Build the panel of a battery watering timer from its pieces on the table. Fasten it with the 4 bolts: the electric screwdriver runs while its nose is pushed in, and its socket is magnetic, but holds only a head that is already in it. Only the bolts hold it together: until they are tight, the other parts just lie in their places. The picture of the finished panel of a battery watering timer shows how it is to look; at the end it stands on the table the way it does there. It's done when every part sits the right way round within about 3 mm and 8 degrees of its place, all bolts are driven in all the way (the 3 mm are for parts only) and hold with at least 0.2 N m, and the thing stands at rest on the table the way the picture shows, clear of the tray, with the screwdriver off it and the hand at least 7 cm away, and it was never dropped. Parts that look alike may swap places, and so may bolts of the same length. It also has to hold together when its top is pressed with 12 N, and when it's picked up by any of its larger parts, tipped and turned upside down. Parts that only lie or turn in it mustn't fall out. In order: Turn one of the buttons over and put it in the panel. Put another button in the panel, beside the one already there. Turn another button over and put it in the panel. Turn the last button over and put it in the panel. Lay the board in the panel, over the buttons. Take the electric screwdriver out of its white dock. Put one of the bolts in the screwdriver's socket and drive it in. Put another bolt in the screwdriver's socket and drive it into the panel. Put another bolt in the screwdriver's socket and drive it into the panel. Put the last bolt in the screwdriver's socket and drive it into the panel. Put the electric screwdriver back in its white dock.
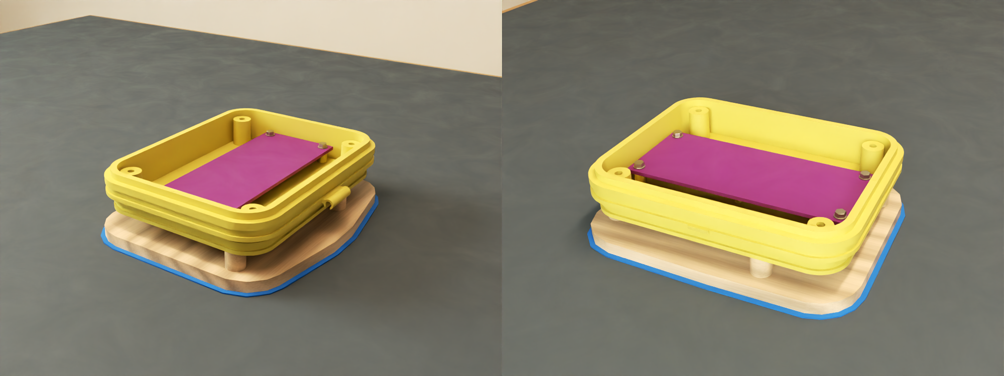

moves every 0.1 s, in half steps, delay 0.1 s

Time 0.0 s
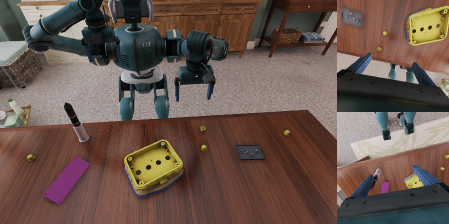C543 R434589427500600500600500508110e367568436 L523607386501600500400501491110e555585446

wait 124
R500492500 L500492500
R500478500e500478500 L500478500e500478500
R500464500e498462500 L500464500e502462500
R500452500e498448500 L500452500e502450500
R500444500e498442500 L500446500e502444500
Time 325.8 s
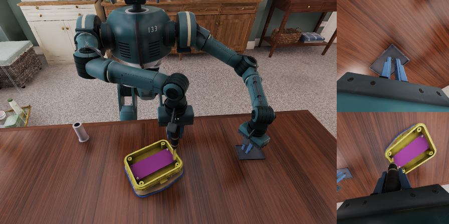C543 R504626355500600501400500492030e436569384 L585666368501600500446501584012e591604443

R500514500
R500516500
hold
hold
R500514500
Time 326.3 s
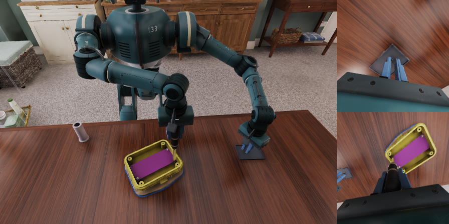C543 R504626355500600501400500492030e436569384 L585666368501600500446501584012e591604443

hold
R500514500
hold
R500516500
hold
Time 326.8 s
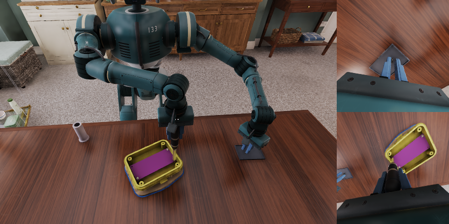C543 R504627355500600501400500492030e436569384 L585666368501600500446501584012e591604442

hold
hold
hold
hold
hold
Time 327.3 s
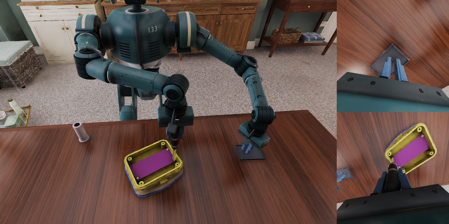C543 R504627355500600501400500492030e436569384 L585666368501600500446501584012e591604443

R500516500
hold
hold
hold
hold
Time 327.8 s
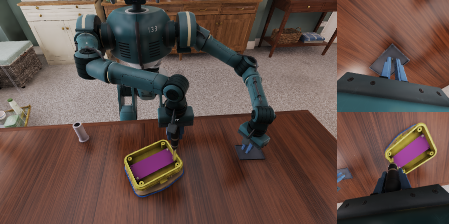C543 R504627355500600501400500492030e436569384 L585666368501600500446501584012e591604443

hold
hold
hold
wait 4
R500512500
R500508500
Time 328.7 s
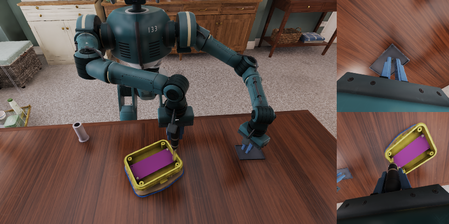C543 R504627355500600501400500492030e436569384 L585666368501600500446501584012e591604443

R500502500
R500492500
R500484500
R498474500
R498456500
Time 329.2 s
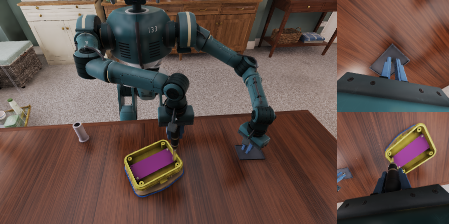C543 R504625355500600501400500492030e436568384 L585666368501600500446500584012e591604442

R500456502
R500468500
R502480500
R500490500
hold
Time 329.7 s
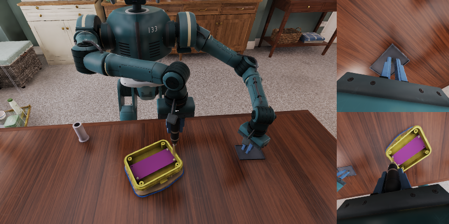C543 R504617355500600501400500492030e436564385 L585666368501600500446500584012e591604443

hold
R500498500
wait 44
L500500500500500500496
hold
L500502500
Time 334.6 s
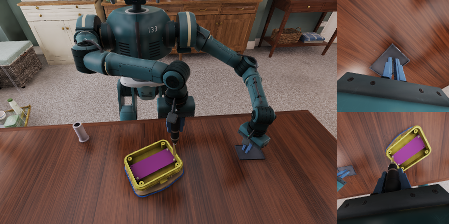C543 R504617355500600501400500492030e436564385 L585666368501600500446500584005e591604442

L500506500
L500508500
L500510500
L500510500
L500512502
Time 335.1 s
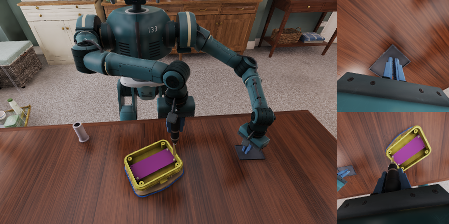C543 R504617355500600501400500492030e436564385 L585668368501600500446500584005e591605442

L502512502
L502512500
L502510500
L502506504
L506502504
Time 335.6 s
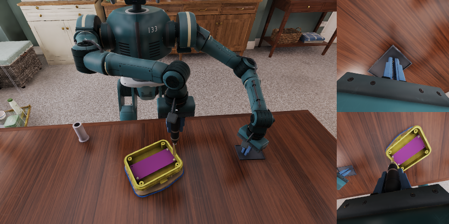C543 R504617355500600501400500492030e436564385 L585671368501600500446500584005e590606442

L506500504
L504500502
hold
L498502498500500500504
L498504498
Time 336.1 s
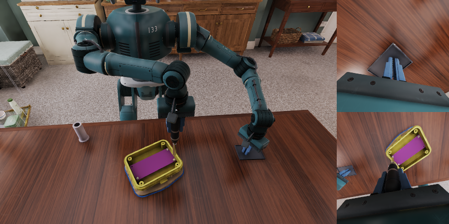C543 R504617355500600501400500492030e436564385 L586671369501600500446500584009e590606443

L500506500
L500506500
L500506500
L500504500
L500504500500500500491
L500500500
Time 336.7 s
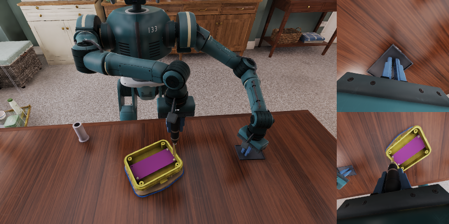C543 R504617355500600501400500492030e436564385 L586672369501600500446500584009e590606443

hold
hold
hold
hold
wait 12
R497492508 L500494500
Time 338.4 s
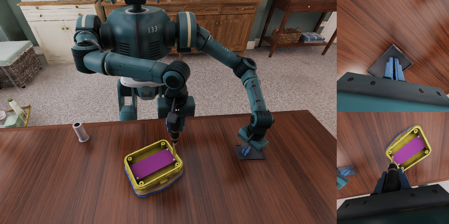C543 R504617355500600501400500492030e436564385 L586672369501600500446500584003e590606443

R495484518 L500484500
R491472533 L494472502500496502500
R486464549 L488464503500490506500
R482462569 L477464506499480510500
R479464585 L467468507501470516500
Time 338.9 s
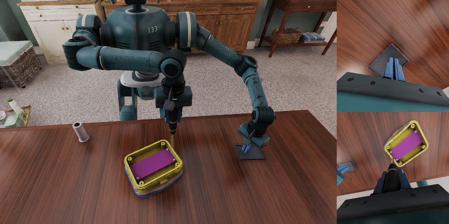C543 R501610365500600501400500492030e429559384 L583665369497600499440499580003e592604444

R477470590 L455480512504460522500
R477474588 L447486512504454524500
R480484577 L445492514506452527500
R483494563 L443492513508452529500
R488502543 L443492515512452529500
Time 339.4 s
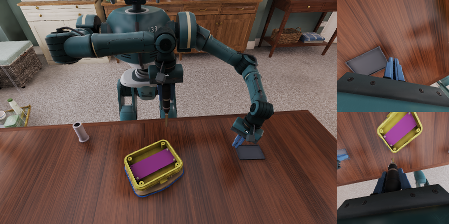C543 R496605386500600501400500492030e421554383 L570662372476597498415480549003e592605448

R494504526 L443490515514452527500
R497502512 L445490514518452528500
L443490513520452530500
L443490513520454530500
L443490513522456528500
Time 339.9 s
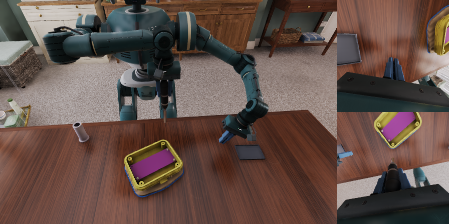C543 R495606390500600501400500492030e420554383 L556659376453588497412453505003e593607452

L443490513526458528500
L443490513528458530500
L445488514528460530500e501504514
L445488514530462529500
L445488516534464529500
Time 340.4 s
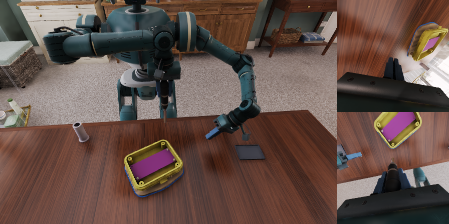C543 R495606390500600501400500492030e420554383 L541657380433574495433437461003e593608456

L445488514534464531500
L445488514536466531500
L445490514538470529500
L445488516540472529500
L445486516540472529500
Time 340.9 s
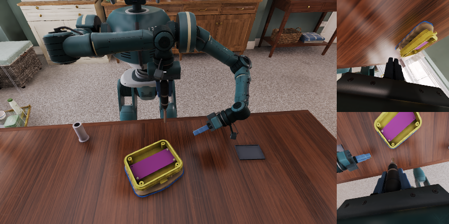C543 R495606390500600501400500492030e420554383 L526654384417555495467443425003e591612459

L447486516542474530500
L447486514542478532500
L447488514544480532500
L449488514546482530500
L449488514544484528500
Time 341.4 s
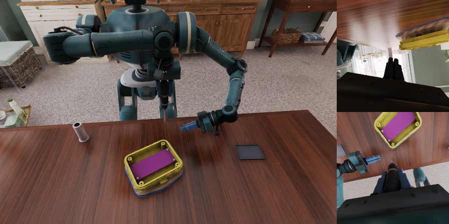C543 R495606390500600501400500492030e420554383 L512651388406533494497473404003e588618461

L447488512540488527500
L449490510530492523500
L453494506523494516500
L466496503513496507500
L478498500506498502500
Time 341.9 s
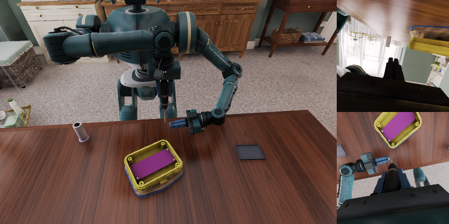C543 R495606390500600501400500492030e420554383 L500649390402518493507500400003e584623461

L488498499
hold
L500500500500500500500
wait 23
L498500500
L494500500
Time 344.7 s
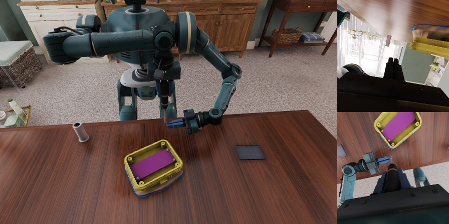C543 R495606390500600501400500492030e420554383 L498649390402518493507500400003e583624460

L492498499
L490498499
L490496499
L494494500
L498492500
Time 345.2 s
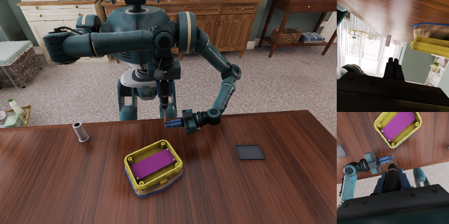C543 R495606390500600501400500492030e420554383 L496648390402518493507500400003e583624460

L500492500e506492495
L500492498
L500492498
L500492500
R500498500 L500500500
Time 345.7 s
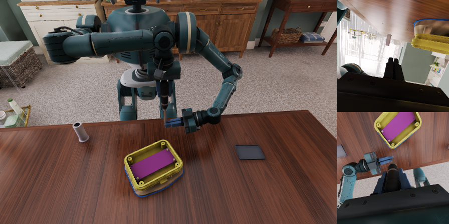C543 R495605390500600501400500492030e420554383 L496646389402519493507500400003e584623459

hold
hold
hold
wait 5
L500494502
L500488502
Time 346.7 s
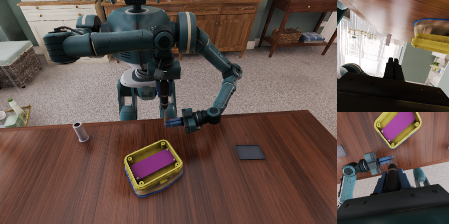C543 R495605390500600501400500492030e420554383 L496647389402518493507500400003e584623459

L500484500
L500486500
L500488500
L502492500
L500494500
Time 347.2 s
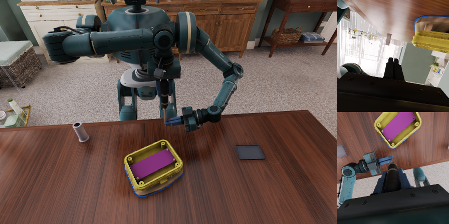C543 R495605390500600501400500492030e420554383 L496645390402519493507500400003e585622459

L496496502
L496496500
L500496496
L502496498
L500496504
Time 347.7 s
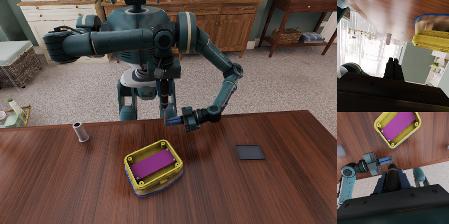C543 R495605390500600501400500492030e421554383 L496644389402519493507500400002e584622459

L500496504500500502500
L500498500
L500500498
L500504500
L500504500
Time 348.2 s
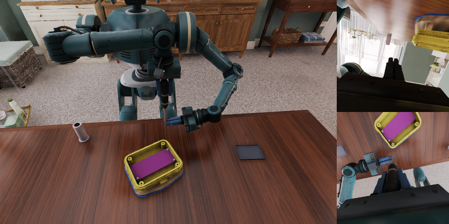C543 R495605390500600501400500492030e420554383 L496645390402519493507500400003e584622459

hold
hold
hold
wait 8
L500498500500500502515
L500500500500500500509
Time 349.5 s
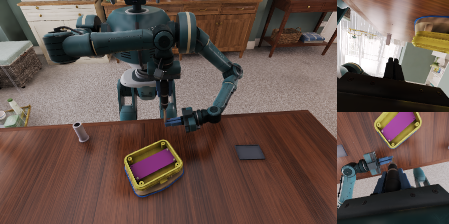C543 R495605390500600501400500492030e420554383 L496645390402518493507500400003e584623459

hold
L500500500500500500500
hold
L508500501
L520500502500500500518
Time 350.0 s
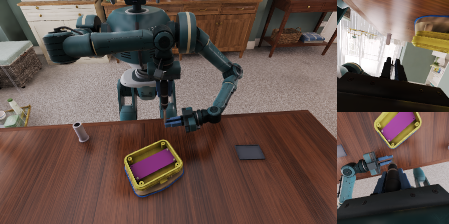C543 R495605390500600501400500492030e420554383 L496645390402518493507500400012e584622459

R498498498 L542498505
R493494491 L566494507
R484492479 L586488507
R471490461 L596482508
R457498442 L584480509
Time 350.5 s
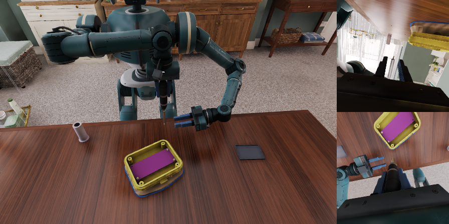C543 R492605387500600501400500492030e417554382 L512643391402518493507500400030e590614465

R444508427 L562482507
R434518418 L536488503
R431520414
R431520412
R431520412
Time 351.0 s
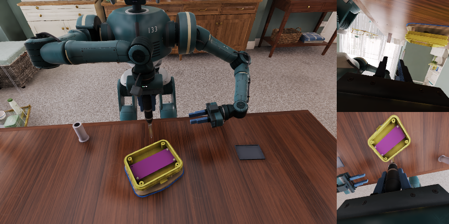C543 R477608366500600501400500492030e403559381 L523640392402518493507501400030e593610467

R438524421
R445528433
R460532449
R473534466
R487528483
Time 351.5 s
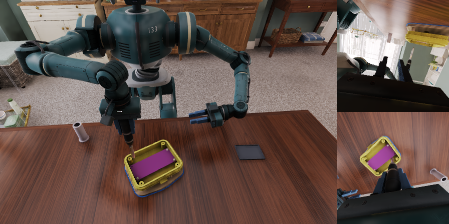C543 R463616349500600501400500492030e396565381 L523640392402518493507501400030e593610466

R495518494
R500510500
hold
hold
hold
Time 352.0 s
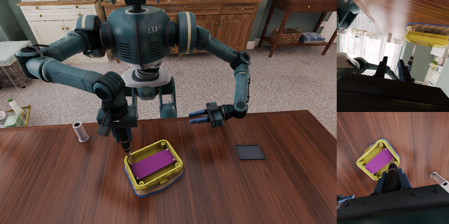C543 R462620347500600501400500492030e396566381 L523640392402518493507501400030e593610466

hold
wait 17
R500500500
hold
R500504502
R498506502
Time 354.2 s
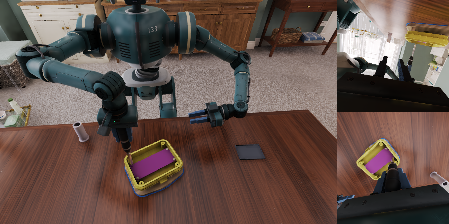C543 R462620347500600501400500492030e396566381 L523640392402518493507501400030e593610466

R498508502
R500508500
R500508500
R500508500
R500506500
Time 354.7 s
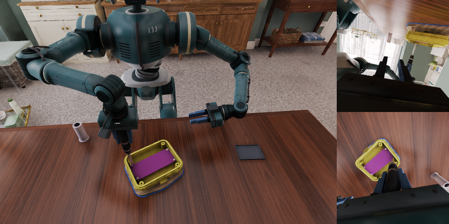C543 R461623347500600501400500492030e395567381 L523640392402518493507501400030e593610466

R500506500
R500506502
R500508502
R500506500
R500504500
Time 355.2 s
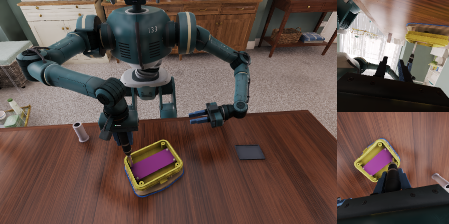C543 R461625347500600501400500492030e395568381 L523640392402518493507501400030e593610466

R500498500
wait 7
R502500502
R502506502
R500512502
R500514500
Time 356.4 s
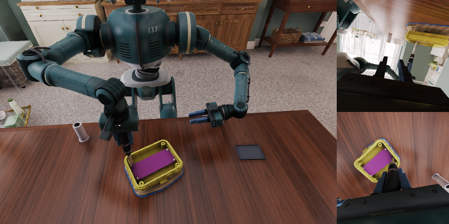C543 R461625347500600500400500492030e395569381 L523640392402518493507500400030e593610466

R500512500
R500512500
R500514500
R500514500
R500514500
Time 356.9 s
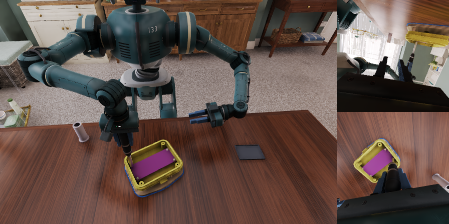C543 R461626347500600501400500492030e395569381 L523640392402518493507500400030e593610466

R500514502
R500516502
hold
hold
hold
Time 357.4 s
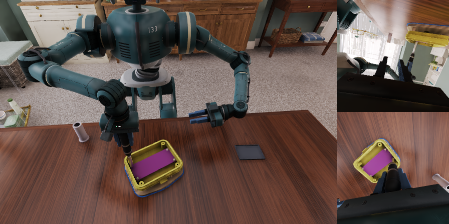C543 R461626347500600500400500492030e395569381 L523640392402518493507500400030e593610466

hold
R500516500
hold
hold
hold
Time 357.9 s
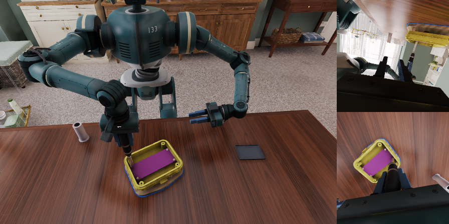C543 R461627347500600501400500492030e395569381 L523640392402518493507500400030e593610466

R500516500
hold
hold
R500516500
hold
